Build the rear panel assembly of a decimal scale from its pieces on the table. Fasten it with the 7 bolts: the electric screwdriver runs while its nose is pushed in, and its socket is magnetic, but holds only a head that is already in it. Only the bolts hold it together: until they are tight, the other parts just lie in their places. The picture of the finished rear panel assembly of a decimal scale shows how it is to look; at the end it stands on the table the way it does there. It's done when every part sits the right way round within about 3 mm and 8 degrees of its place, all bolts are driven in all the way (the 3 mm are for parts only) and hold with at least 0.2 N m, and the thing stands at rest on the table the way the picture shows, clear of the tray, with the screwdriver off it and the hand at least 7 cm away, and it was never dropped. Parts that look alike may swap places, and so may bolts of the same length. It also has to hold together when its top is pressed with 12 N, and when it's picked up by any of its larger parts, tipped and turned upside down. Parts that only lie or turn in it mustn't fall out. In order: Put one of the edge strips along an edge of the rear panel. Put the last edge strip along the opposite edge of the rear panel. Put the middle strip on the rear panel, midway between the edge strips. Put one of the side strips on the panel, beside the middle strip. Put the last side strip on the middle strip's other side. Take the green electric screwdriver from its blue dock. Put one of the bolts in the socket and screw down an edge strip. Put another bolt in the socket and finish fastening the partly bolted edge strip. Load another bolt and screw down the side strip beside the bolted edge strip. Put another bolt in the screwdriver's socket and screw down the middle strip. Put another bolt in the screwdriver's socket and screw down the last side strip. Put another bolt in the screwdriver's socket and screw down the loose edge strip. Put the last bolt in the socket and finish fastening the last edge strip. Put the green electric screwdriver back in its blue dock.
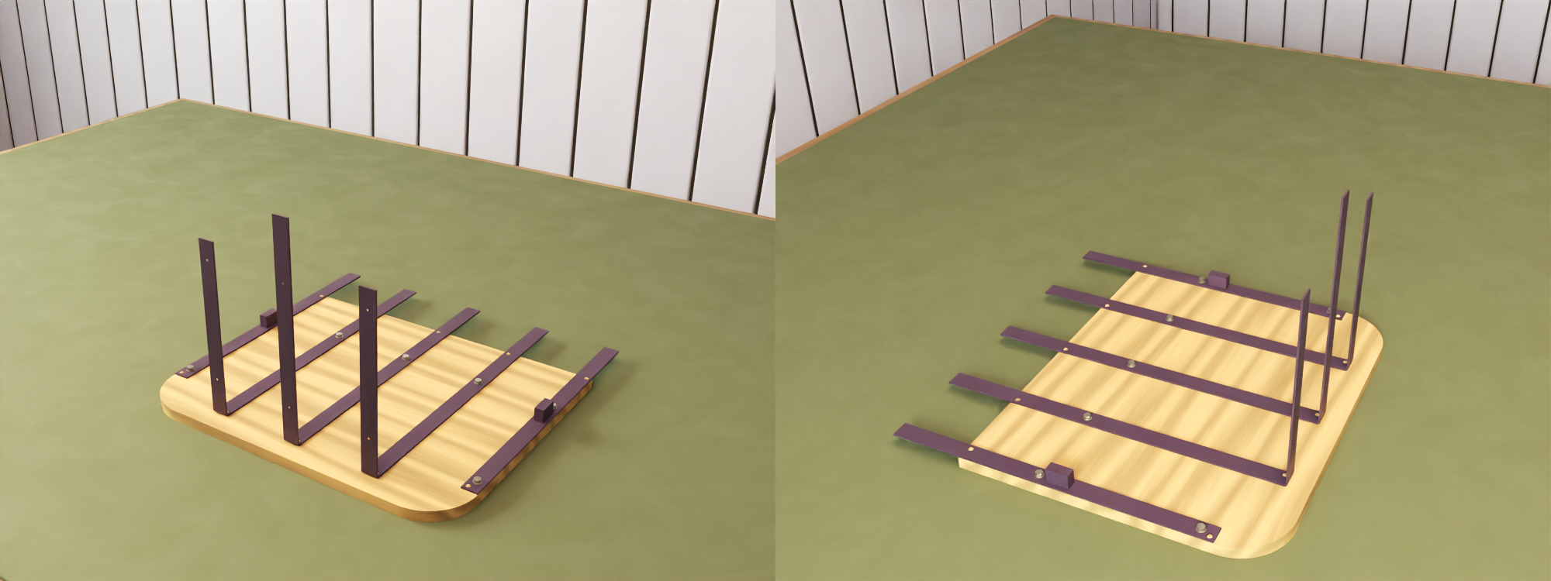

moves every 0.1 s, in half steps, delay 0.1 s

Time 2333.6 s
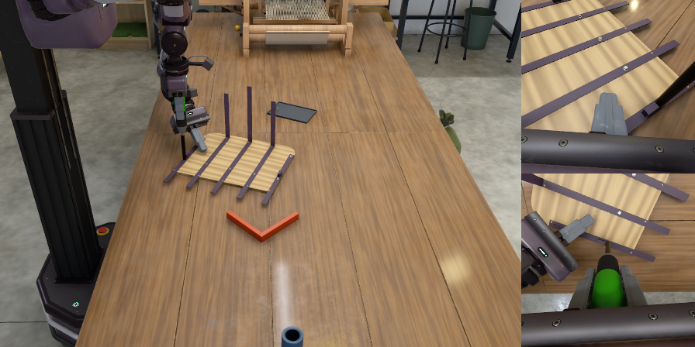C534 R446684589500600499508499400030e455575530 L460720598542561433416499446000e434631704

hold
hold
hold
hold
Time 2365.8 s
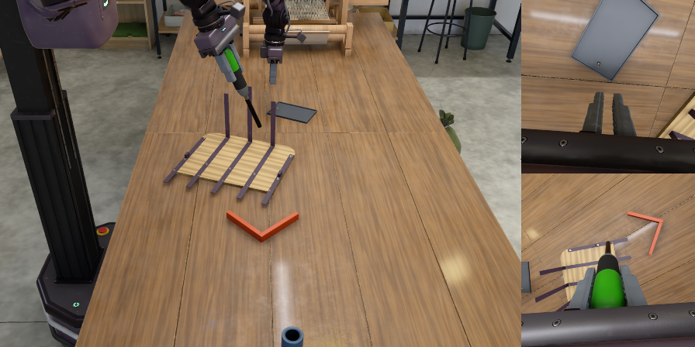C534 R488634544539592500457519412030e414564488 L513701668495600494507494400011e454603694

R512484485500506496500 L501560508507492505500
R510486487502506496500 L502548504504496502500
R507486491502504496500 L498538504
R503490494 L496520502
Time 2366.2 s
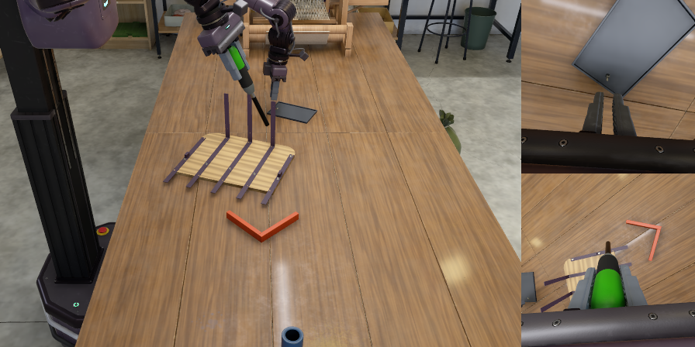C534 R491631541541591500454521414030e413565487 L514714669491600498513499401011e456610683

hold
L496498502500500498500
R498498504
hold
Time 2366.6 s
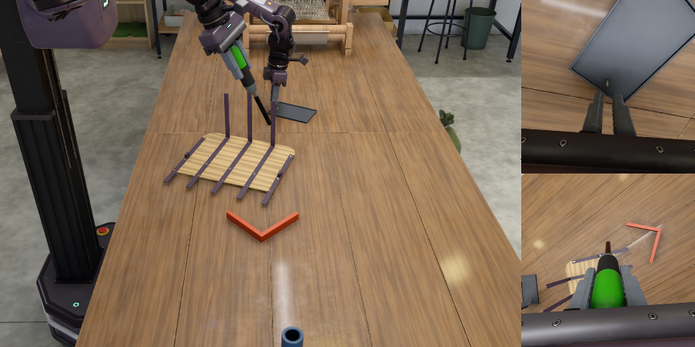C534 R492630540542591500454521414030e412565487 L514716669492600498513500401011e456611683

hold
hold
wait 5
L494498501
hold
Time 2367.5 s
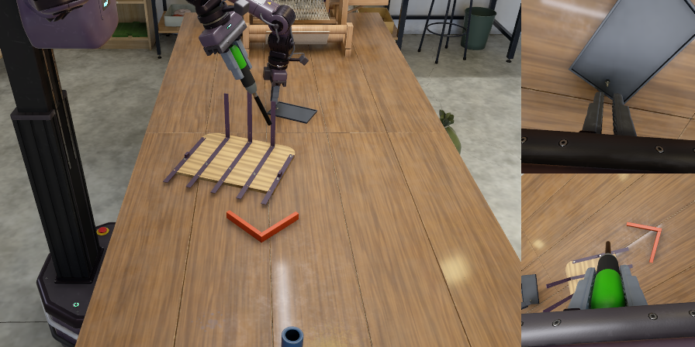C534 R492631540542591500454521414030e413565487 L514716669492600499513500401011e456611683

hold
hold
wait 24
L498500502
L504510504
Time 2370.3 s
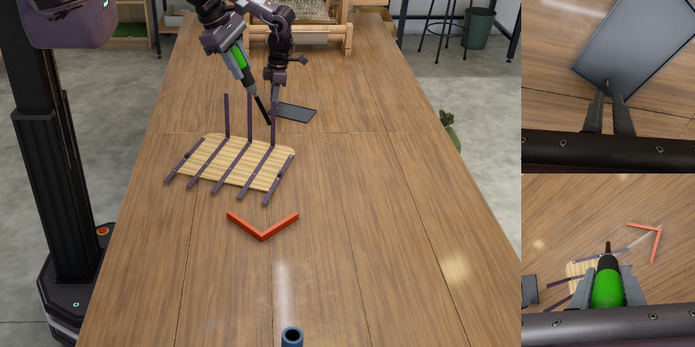C534 R492631540542591500454521414030e413565487 L514716669492600498513500401011e456611682

L505520507
L505524507500498500500e498534417
L508516503500500500500
L506508497
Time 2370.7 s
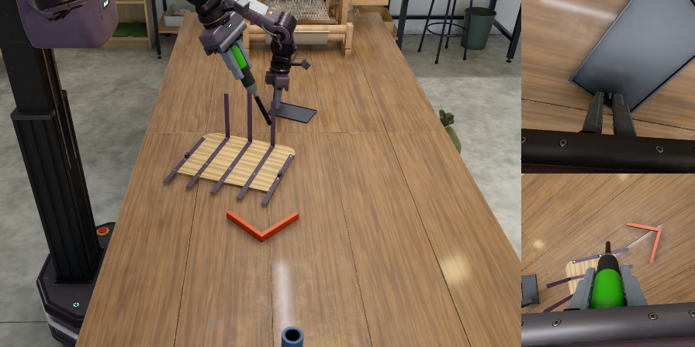C534 R492631540542591500453521414030e413564487 L517721670491600498513499401011e455617667

L498504500
L492504503
hold
hold
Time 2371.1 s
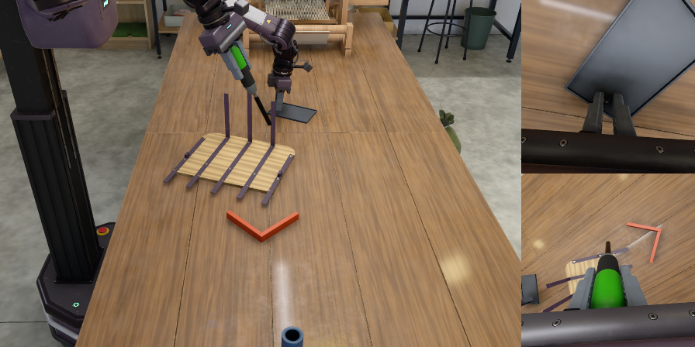C534 R492631540542591500454521414030e413564487 L518723670491600498513499401011e455619665

L494496503500500498497
hold
L492496501500500500509
hold
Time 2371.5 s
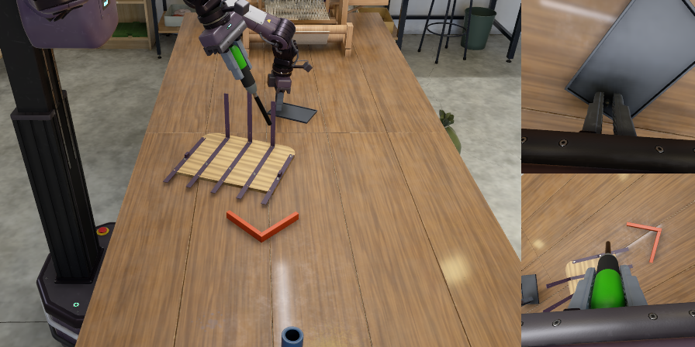C534 R492631540542591500454521414030e413564487 L518723670492600499513500401011e455619666

hold
L492494501500500500497
L492496501500500500497
hold
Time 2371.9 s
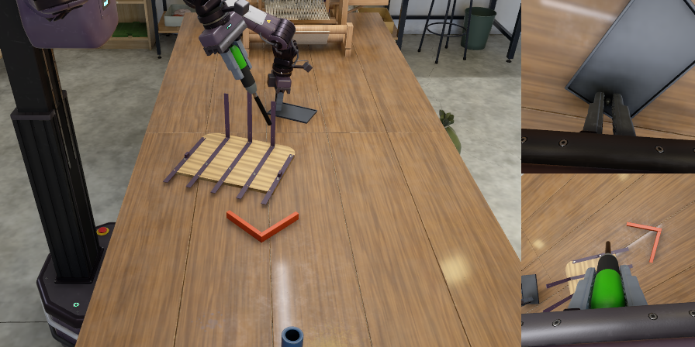C534 R492631540542591500454521414030e413564487 L518723670491600499513500401010e455619666

L492496501
hold
hold
hold
L492496501500500500496
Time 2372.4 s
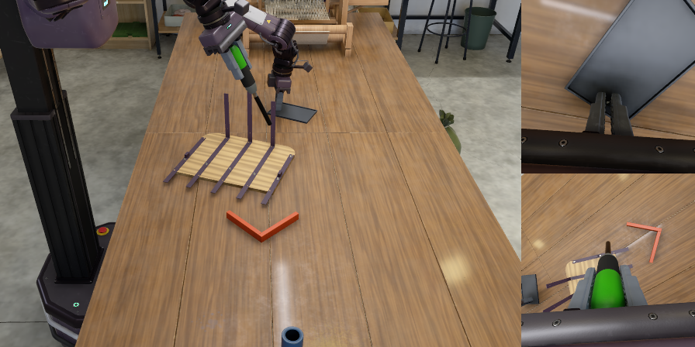C534 R492631540542591500454521414030e413564487 L517723670491600499513500401006e455619666

L492496501500500500497
hold
L494496501500500498509
hold
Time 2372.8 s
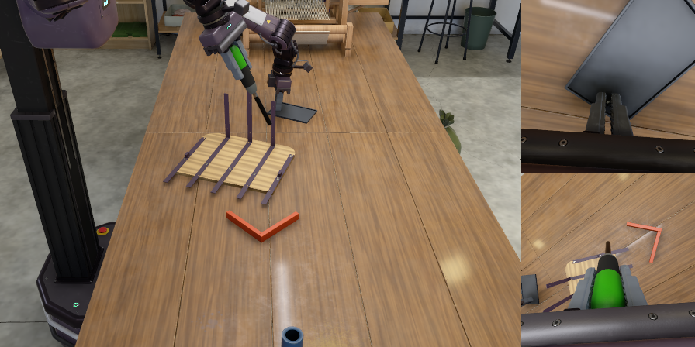C534 R492631540542591500454521414030e413564487 L518723670492600499513500401006e455619665

L498496498
L505496495
L505494491
L503494492498500498515
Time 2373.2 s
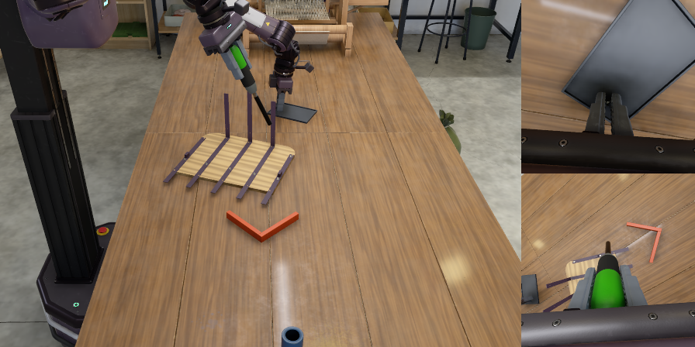C534 R492631540542591500454521414030e413564487 L519722669492600499513500401007e455619664

L498496496498500498504
L496498502500500500497
hold
hold
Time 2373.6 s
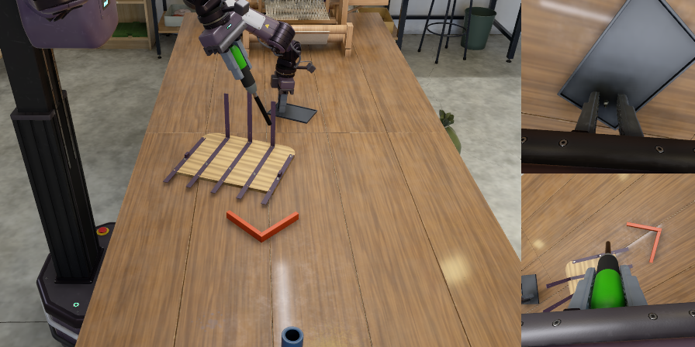C534 R492631540542591500454521414030e413564487 L520723668492600499513500401022e454619663

hold
L492496503500498500497
L492496503500498500497
hold
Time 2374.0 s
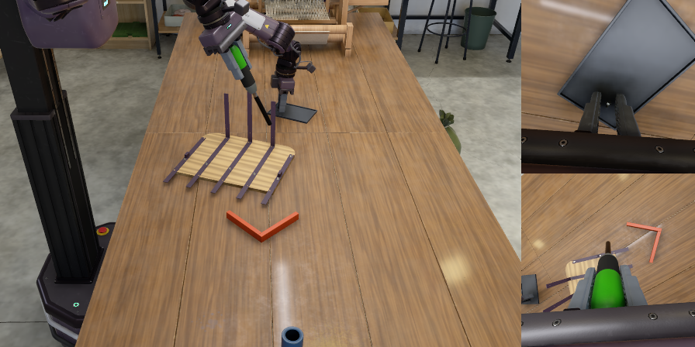C534 R492631540542591500454521414030e413564487 L520723668492600499514500401017e454619663

hold
hold
hold
L494496501500500498497
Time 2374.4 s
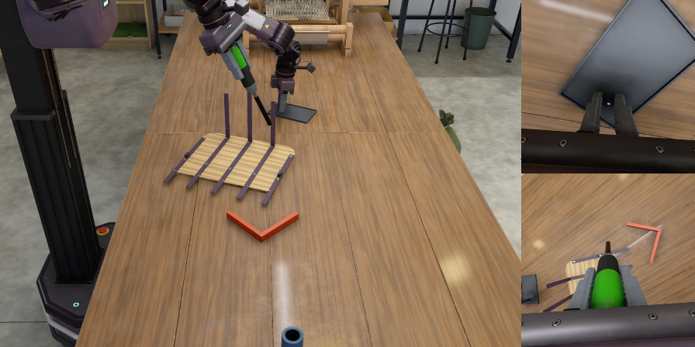C534 R492631540542591500454521414030e413564487 L520723668492600499514500401015e454619663

hold
hold
L492492503498500500496
L488478503498500500506e512474519
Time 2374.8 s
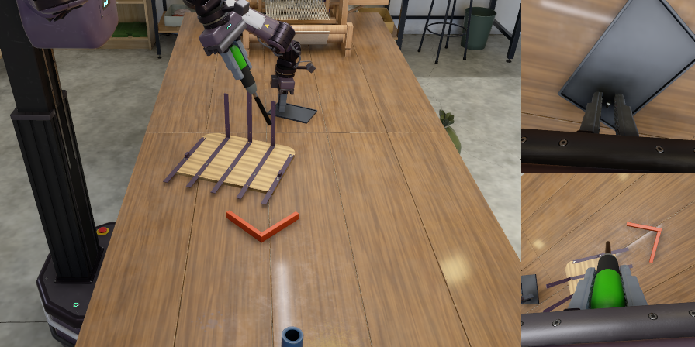C534 R492631540542591500454521414030e413564487 L520722668492600499514500401011e455619664

L482468500500500500500
L474468499
L470474499
L480482500
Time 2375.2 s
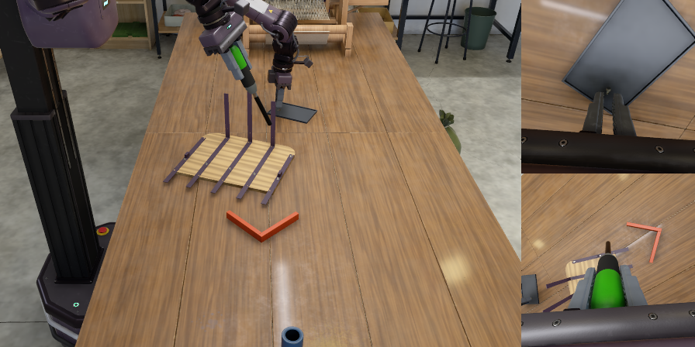C534 R492631540542591500454521414030e413564487 L517716668493600499514500401011e457609677

hold
hold
L494498499
hold
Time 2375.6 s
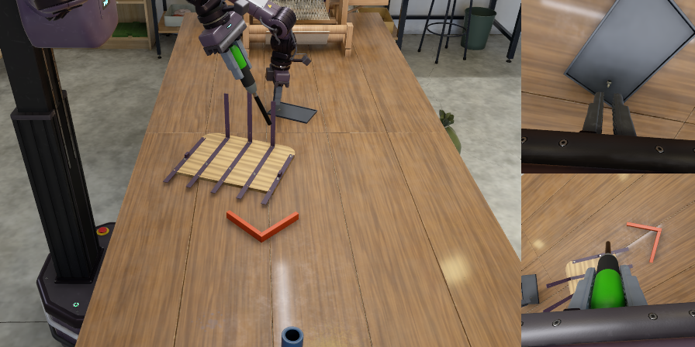C534 R492631540542591500453521414030e413564487 L516716667492600499514500401011e457609678

hold
hold
hold
hold
hold
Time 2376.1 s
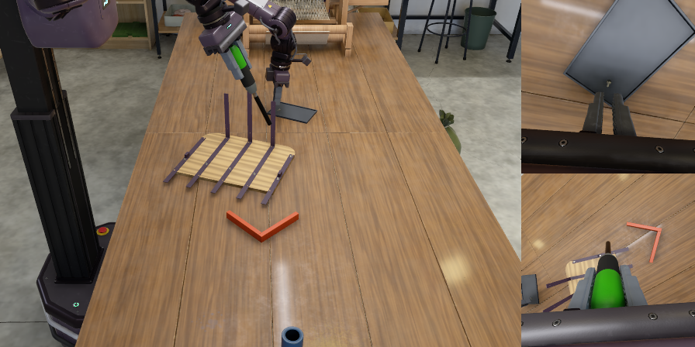C534 R492631540542591500454521414030e413564487 L516716667492600499514500401011e457609678

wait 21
L496504504500504500500
L498514504500512500500
L498520502500514500500
L496520502500512500500
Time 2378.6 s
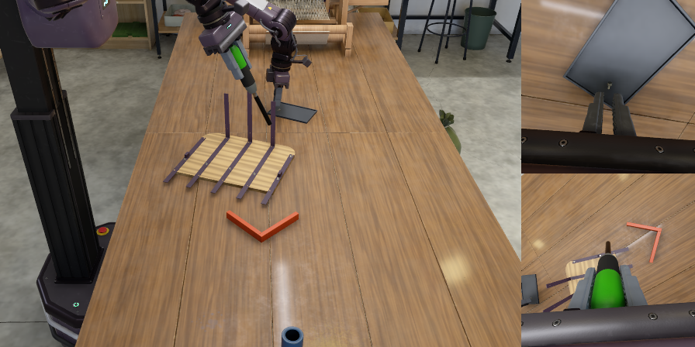C534 R492631540542591500454521414030e413564487 L516718668492600499508500400011e457612673

L494514501500508500500
L490510503500504500500
L490504501
hold
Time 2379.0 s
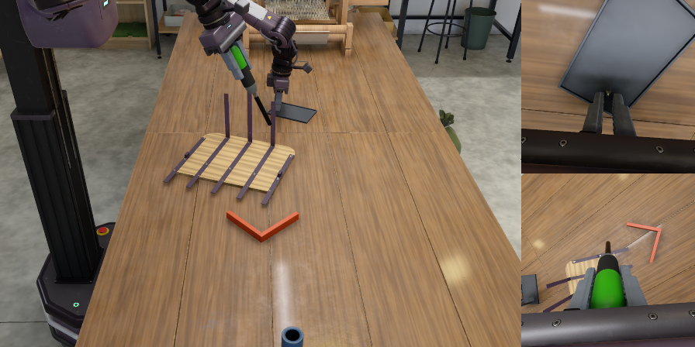C534 R492631540542591500454521414030e413564487 L516722668491600500503500400011e456615669

L492498503
hold
hold
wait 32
L492500501
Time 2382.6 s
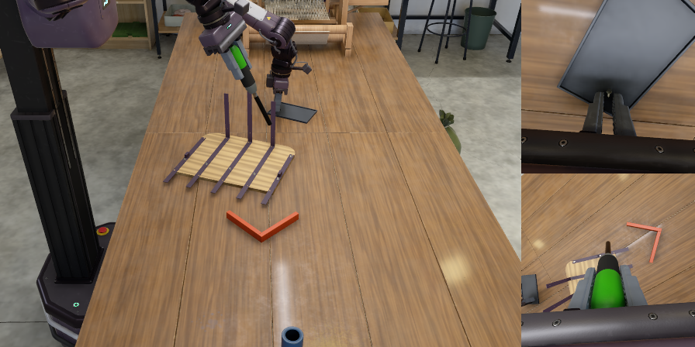C534 R492631540542591500454521414030e413564487 L516722668491600500503500400011e456615670

L492502501500500500497
L492500501500500500509
hold
hold
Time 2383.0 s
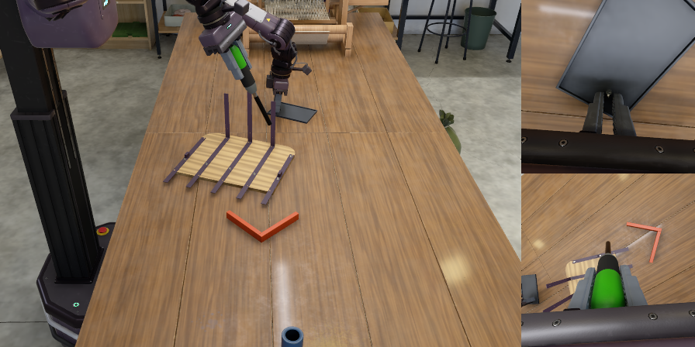C534 R492631540542591500454521414030e413564487 L516723668491600500503500400011e456616669

hold
L492496501500500500497
hold
hold
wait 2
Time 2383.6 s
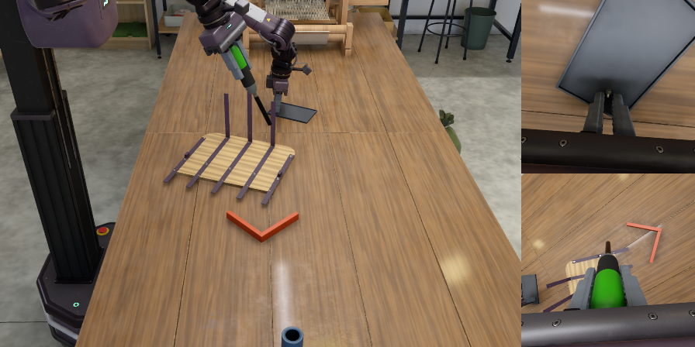C534 R492631540542591500454521414030e413564487 L516723668491600500503500400009e456616669

L492496503500500498497
hold
hold
hold
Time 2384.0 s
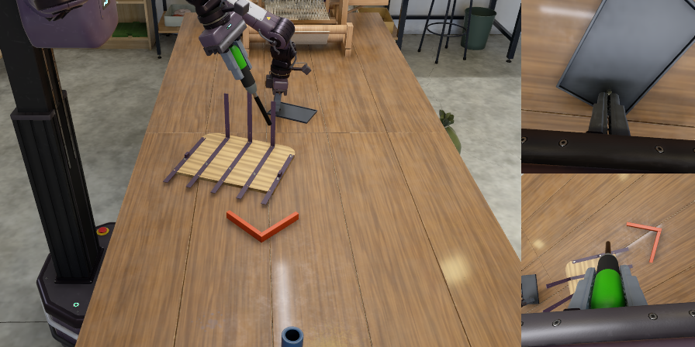C534 R492631540542591500454521414030e413564487 L516723668492600500503500400002e456615670

hold
L494498501500500500509
hold
hold
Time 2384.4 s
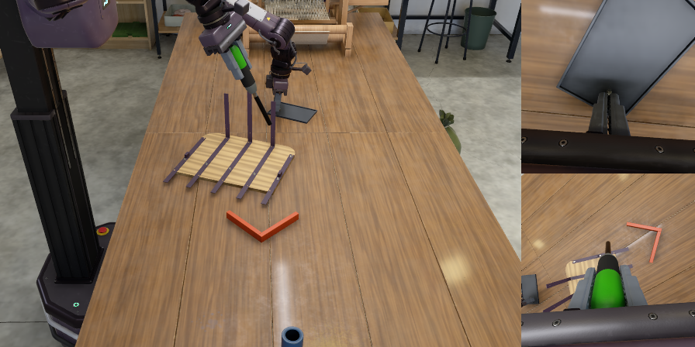C534 R492631540542591500454521414030e413564487 L516723668492600500503500400002e456615669

hold
hold
hold
hold
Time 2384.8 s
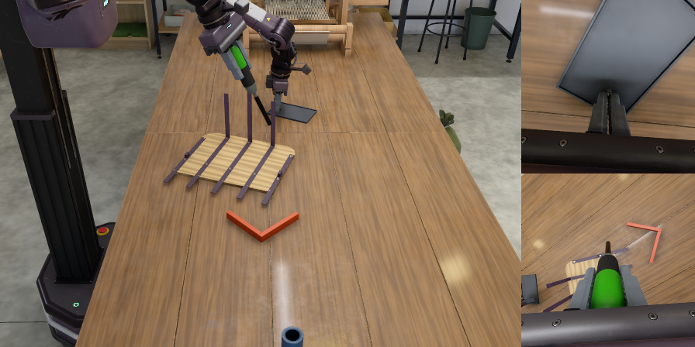C534 R492631540542591500454521414030e413564487 L516723668492600500503501400002e456615669

hold
hold
hold
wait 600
L490490501498500500490
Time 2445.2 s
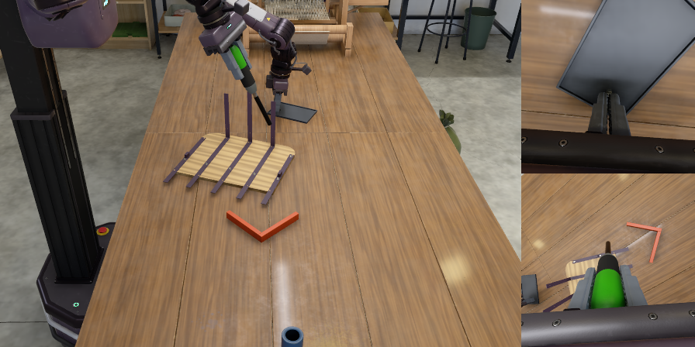C534 R492631540542591500454521414030e413564487 L516723668492600500503501400002e456615669

L488470499
L480462496498502496500
L467474488497504490500e487476597
L460486479496506485500
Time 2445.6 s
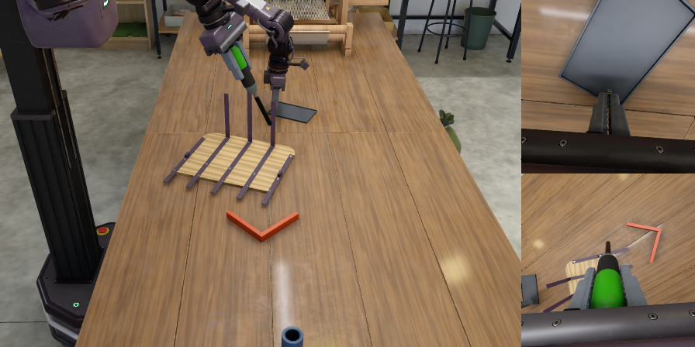C534 R492631540542591500454521414030e413564487 L512718666496600499501499400002e455609687

R496496504 L459492475494506483500e468504581
R486504515498494502500 L450494466493508477500e454518583
R474512529496484504500 L436496460493510471500e440526586
R458520548495476505500 L429494455492510467500
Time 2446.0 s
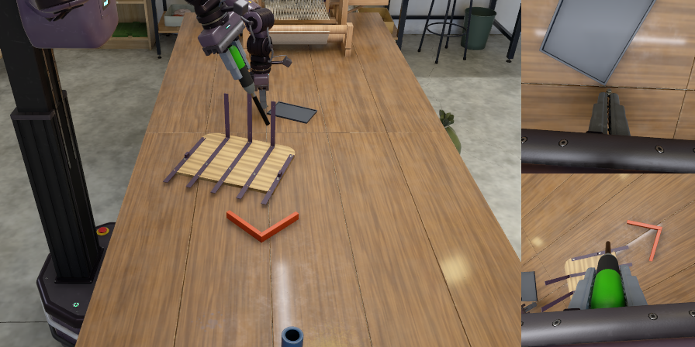C534 R489632543540592501458519411030e413564488 L502716659513599495495496400002e445611706

R444528562493468509500 L421494451490510467500
R437532573491462511500 L420494446490512465500
R432534579493458511500 L420494446490514463500
R432534579493458511500 L421494449490512465500
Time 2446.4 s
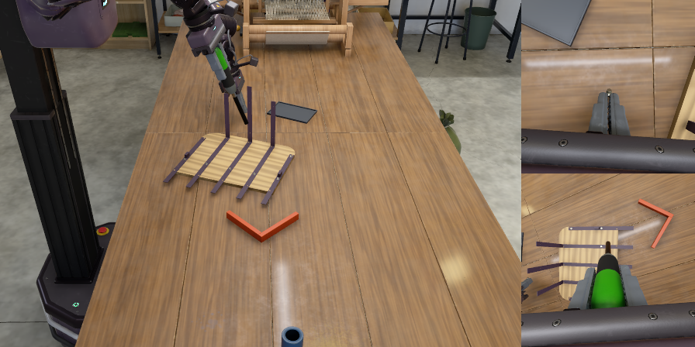C534 R476639558532595505483511402030e420562491 L485715648538591486484492402002e432613719

R435534575491460511500e548478542 L425494451492510467500
R439534571493462511500 L427494451492510469500
R442530566493464509500 L431492456491510471500
R444526562493466509500 L434492458493510471500e482542486
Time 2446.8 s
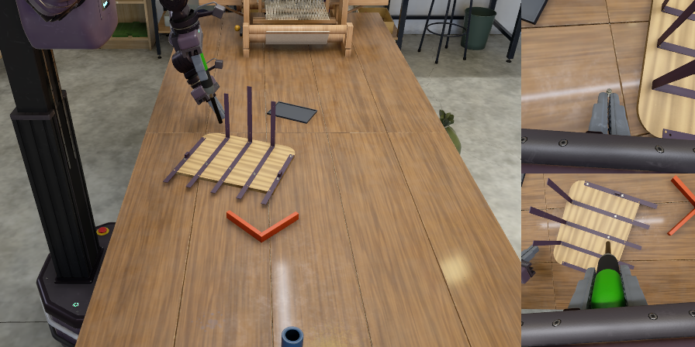C534 R463647574522597507512504401030e430558502 L469714637557579477475491404002e426617722

R444526562493466509500 L435494456494510469500e473566475
R444528564493464509500 L433494456492510467500e466580466
R440532566493464509500 L431494456492510467500
R437534571493462511500 L427492453494512465500e455584455
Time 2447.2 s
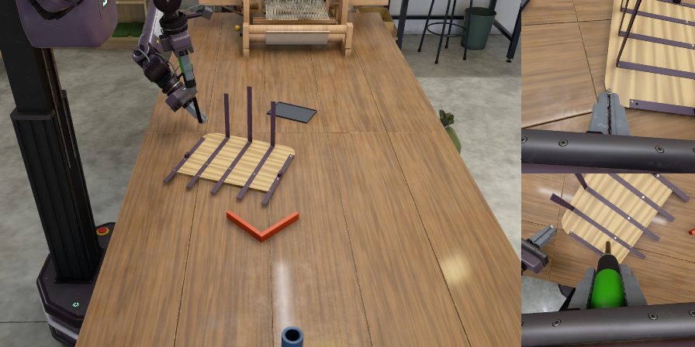C534 R451654588513599506538500408030e443556518 L454713628571563469466492406002e420633715

R437534571493460511500 L427490453494512465500e430580460
R440530566493462511500 L431490456492508467500e421566467
R445526558495468509500 L438490459493508471500e427550469
R454524547495474507500 L446492466495508477500e440536475
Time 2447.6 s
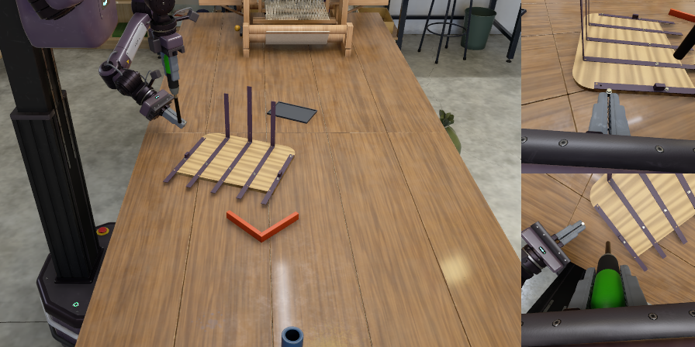C534 R438662603504600502563500422030e453558539 L440711619581544461458497409002e404647708

R461520538495476505500 L455494471494506481500e450526480
R470514531498480504500 L465494476496506483500e455520485
R477510524498488504500 L474496483497504488500e463512490
R486504513500494502500 L485498490
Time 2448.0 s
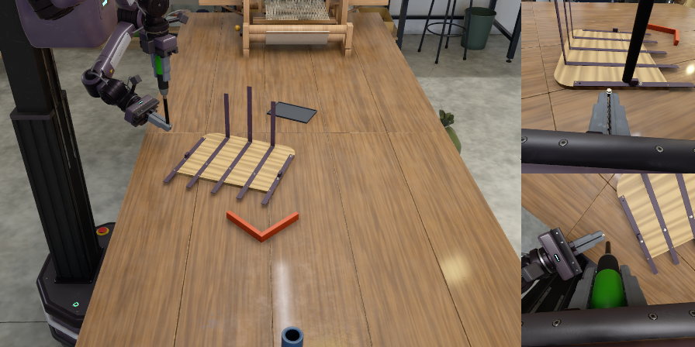C534 R431666611500600499573500432030e455561551 L432710614584532456454499411002e394652704

hold
R498498496500500500500
hold
hold
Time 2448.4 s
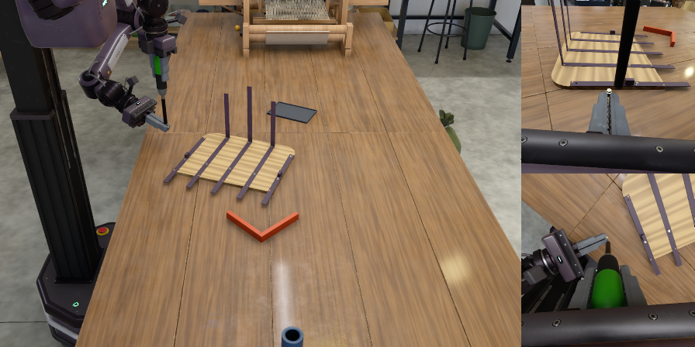C534 R431666611499600499574500433030e455561552 L431710613584532456454499411002e393652704

hold
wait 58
B501498503
B504491513
B509480527
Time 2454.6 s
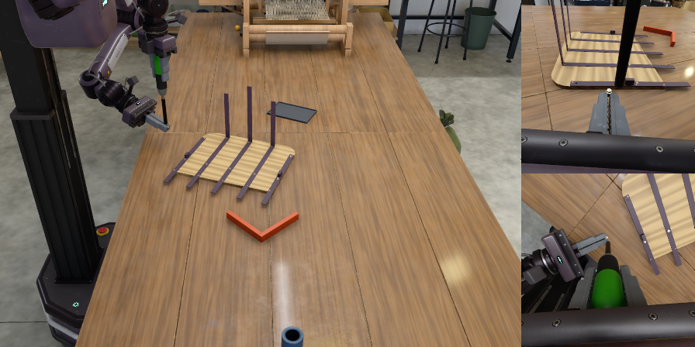C534 R431666611500600499575500433030e457561552 L432710613584532456454499411002e393652703

R501498494 B514471541
B519463553
B522457562
B525452568
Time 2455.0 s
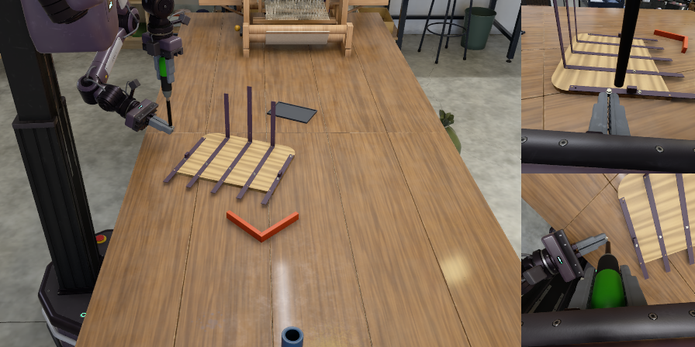C534 R437666606500600499583500444030e473561550 L438710608589532468467499406002e386652690

B526450571
B526451571
B525454568
B523457563
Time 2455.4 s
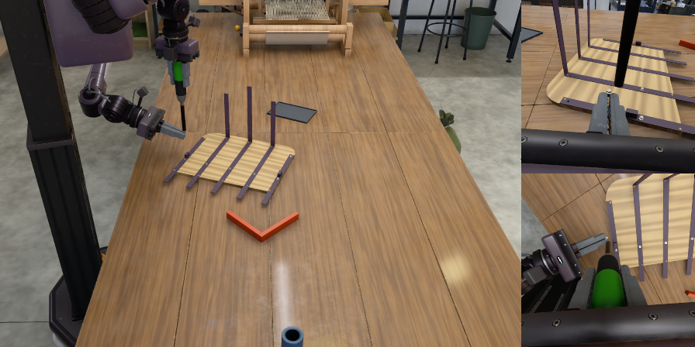C534 R449666599500600499593500463030e495561553 L448710601594532489488499401002e380652671

B519462554
B515470543
B510479530
B505489516
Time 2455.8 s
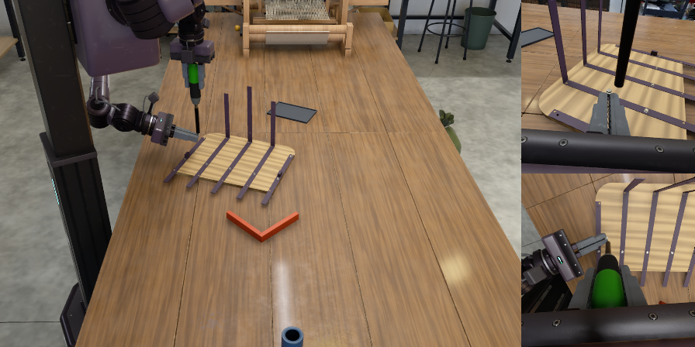C534 R458666596500600500598500478030e508561558 L457710598595532503504499400002e379652658

hold
hold
hold
hold
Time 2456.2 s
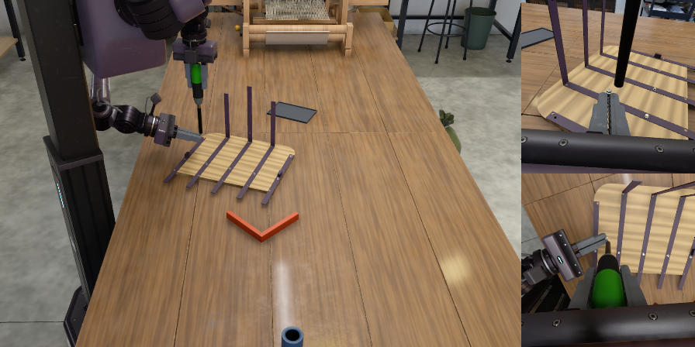C534 R458666597500600499598500480030e509561558 L457710599595532505505499400002e379652657

hold
hold
hold
hold
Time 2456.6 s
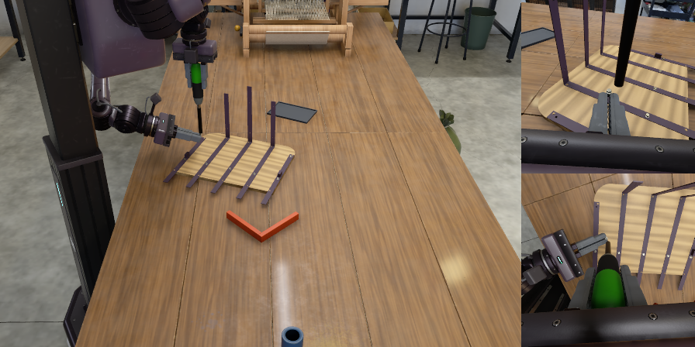C534 R458666597500600499598500480030e509561558 L458710599595532505505499400002e379652657

hold
hold
hold
hold
hold
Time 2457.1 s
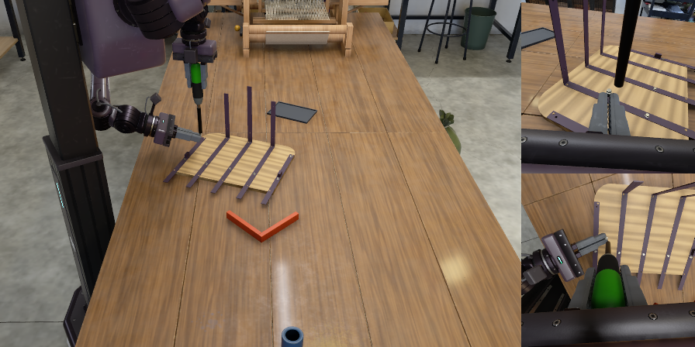C534 R458666597500600499598500480030e509561558 L457710599595532505505499400002e379652657

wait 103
R498498500
R497502506
R497504508
R497504508
R497502506
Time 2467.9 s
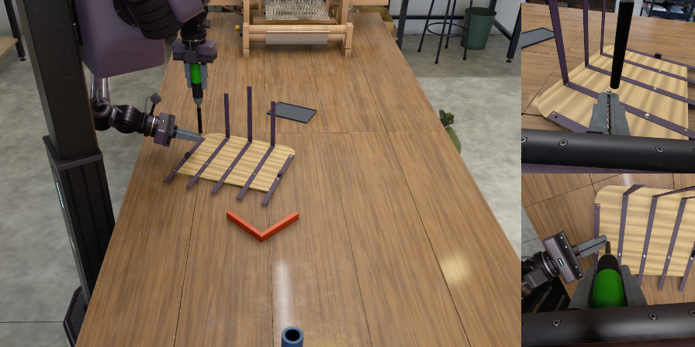C534 R458667598500600499598500480030e508562560 L457710599595532505505499400002e379652657

R498498502
hold
hold
hold
hold
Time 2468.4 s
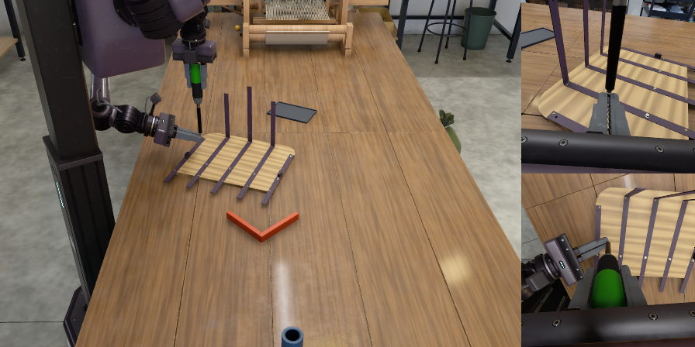C534 R458667599500600499598500480030e508562560 L457710599595532505505499400002e379652657

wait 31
R498500498
R500506498
R500506498500492500500
R498502498500476500500
R498500498500466500500
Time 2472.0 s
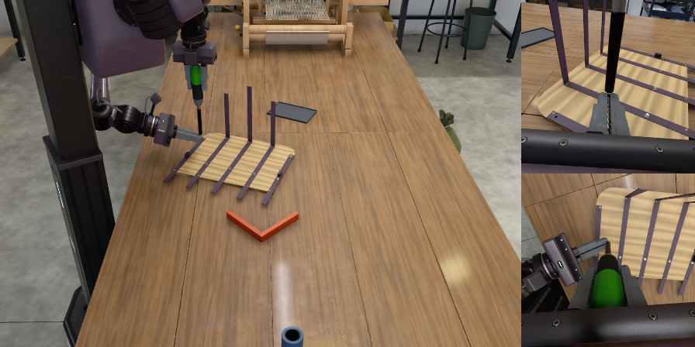C534 R458668599500600499599500488030e508562561 L457710599595532505505499400002e379652657

R498500496500462500500
R498500496500462500500
R498500498500464500500 L500496498
R498500498500464500500
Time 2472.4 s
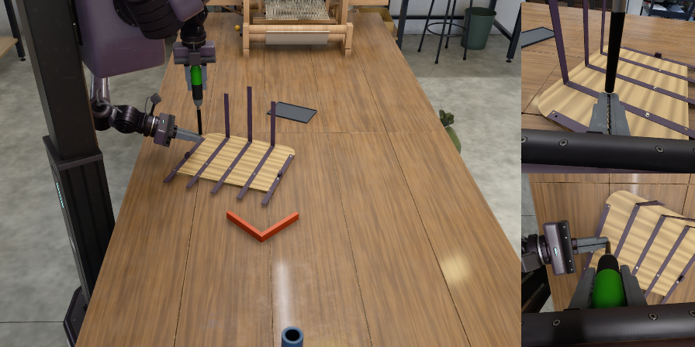C534 R458669599500600499599500517030e507560561 L457710599594533505505499400002e379652657

R500500498500462500500
R500500496500462502500
R498500496500464500500
R498500496500464500500e492486503
